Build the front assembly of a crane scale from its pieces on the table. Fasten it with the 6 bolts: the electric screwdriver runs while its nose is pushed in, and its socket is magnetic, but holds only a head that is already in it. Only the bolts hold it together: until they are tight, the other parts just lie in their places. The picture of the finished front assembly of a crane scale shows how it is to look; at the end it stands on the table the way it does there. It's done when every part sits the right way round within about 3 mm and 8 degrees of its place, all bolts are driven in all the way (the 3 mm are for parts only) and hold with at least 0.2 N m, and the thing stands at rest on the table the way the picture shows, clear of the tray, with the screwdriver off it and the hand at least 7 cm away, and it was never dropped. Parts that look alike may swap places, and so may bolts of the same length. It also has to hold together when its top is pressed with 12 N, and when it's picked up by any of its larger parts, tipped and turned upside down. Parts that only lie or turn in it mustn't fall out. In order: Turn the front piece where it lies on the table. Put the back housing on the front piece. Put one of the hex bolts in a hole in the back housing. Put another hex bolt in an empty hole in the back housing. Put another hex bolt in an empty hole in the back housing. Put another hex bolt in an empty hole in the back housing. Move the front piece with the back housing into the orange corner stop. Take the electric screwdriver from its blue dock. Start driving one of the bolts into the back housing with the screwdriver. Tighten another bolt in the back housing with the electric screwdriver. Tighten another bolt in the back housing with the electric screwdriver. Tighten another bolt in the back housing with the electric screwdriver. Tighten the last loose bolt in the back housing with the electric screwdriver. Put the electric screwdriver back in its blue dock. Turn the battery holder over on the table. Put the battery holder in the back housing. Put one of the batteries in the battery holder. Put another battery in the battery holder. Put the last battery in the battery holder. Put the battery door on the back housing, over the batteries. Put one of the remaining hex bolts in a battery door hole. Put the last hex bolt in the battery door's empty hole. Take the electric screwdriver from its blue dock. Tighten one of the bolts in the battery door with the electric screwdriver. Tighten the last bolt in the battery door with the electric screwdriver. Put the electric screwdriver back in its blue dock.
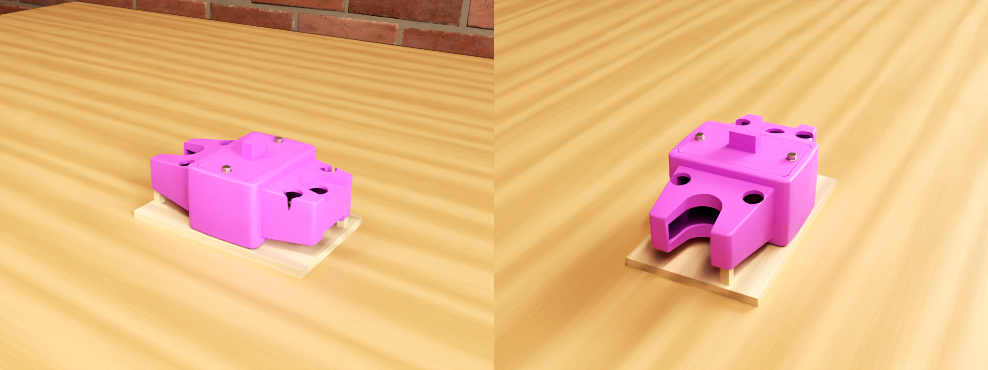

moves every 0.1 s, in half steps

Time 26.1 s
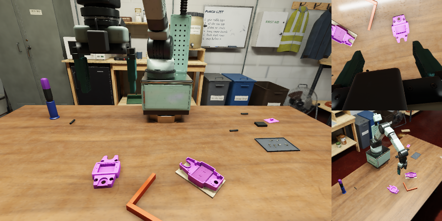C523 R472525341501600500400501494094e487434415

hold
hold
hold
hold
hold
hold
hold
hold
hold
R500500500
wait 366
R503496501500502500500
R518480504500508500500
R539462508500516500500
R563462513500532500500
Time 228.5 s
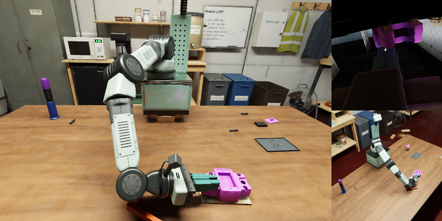C523 R542587334598514517483500599006e471523383

R501504502
hold
R500500500
hold
hold
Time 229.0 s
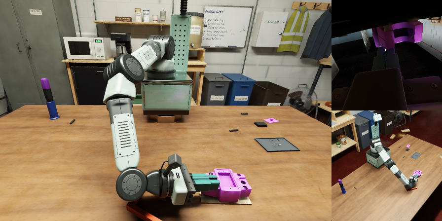C523 R542587334598514517483500599006e471523383

hold
hold
hold
hold
hold
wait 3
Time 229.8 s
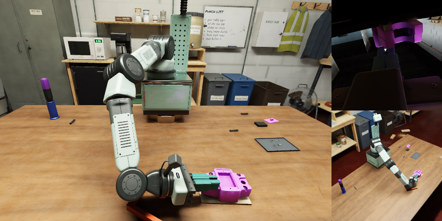C523 R542587334598514517483500599006e471523383

hold
hold
hold
hold
hold
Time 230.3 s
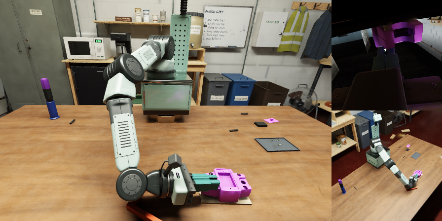C523 R542587334598514517483500599006e471523383

hold
hold
hold
R500498500
hold
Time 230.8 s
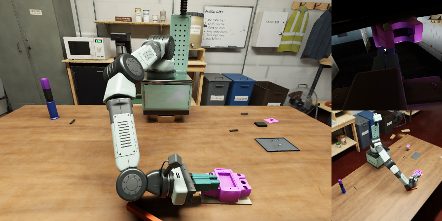C523 R542587334598514517483500599006e471523383

R501498502
R501502502
R501502502
R501504502
hold
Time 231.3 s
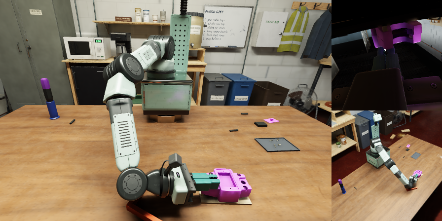C523 R542587335598514517483500599006e471523383

hold
hold
hold
hold
hold
hold
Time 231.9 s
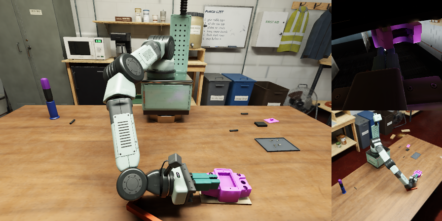C523 R542587335598514517483500599006e471523383

hold
hold
hold
hold
hold
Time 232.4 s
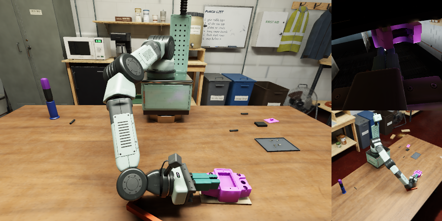C523 R542587335598514517483500599006e471523383

hold
hold
hold
hold
hold
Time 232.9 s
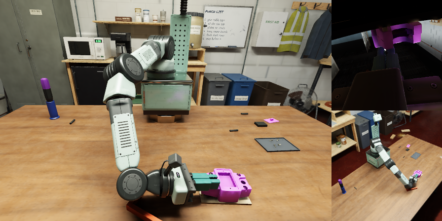C523 R542587335598514517483500599006e471523383

R500502500
R499498498
R499496498
R501496497
R501500497
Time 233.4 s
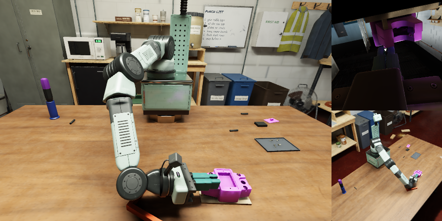C523 R542586334597514517483500599006e471522383

R502502499
R501504502
R499504503
hold
hold
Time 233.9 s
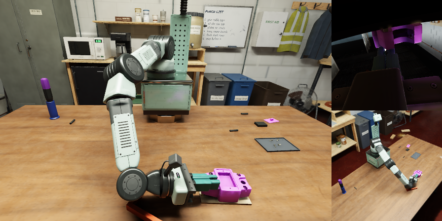C523 R542587335598514517483500599006e471523383

hold
hold
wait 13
R502502499
hold
hold
